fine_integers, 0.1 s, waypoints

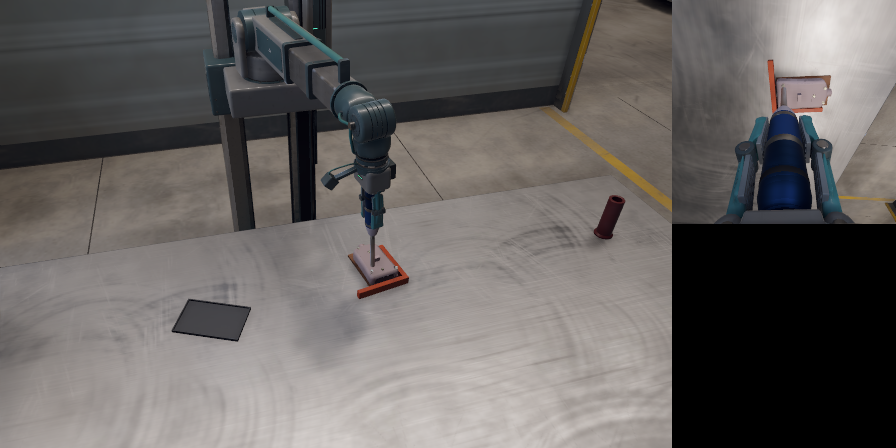R 725 107 209, -2 6 -100, -99 -17 1, 33. Base. Camera 1572 -205 888, -76 21 -62, 26 97 1
72467,10717,20909,-23778,20007,878,3286,0,0,0

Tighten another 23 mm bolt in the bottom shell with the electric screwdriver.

72402,11252,20015,-24034,20226,227,38,0,-39,-1
